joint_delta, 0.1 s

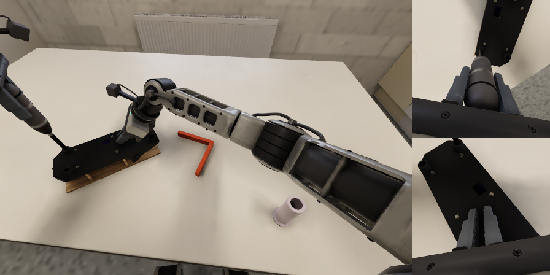R joints 58 -8 -64 57 -106 60 -42, 479 205 78, 0 69 -72, 100 1 2, 10. L joints 77 61 -60 93 -95 108 -36, 454 357 226, 1 -1 -100, -91 -41 0, 35. Torso joints 373. Base. Head -6 50. Camera 115 -9 481, 64 -7 -77, -10 -99 0

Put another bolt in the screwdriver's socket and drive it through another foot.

R491494494480497492488500 L500500498500502499500490 T507 B500500500
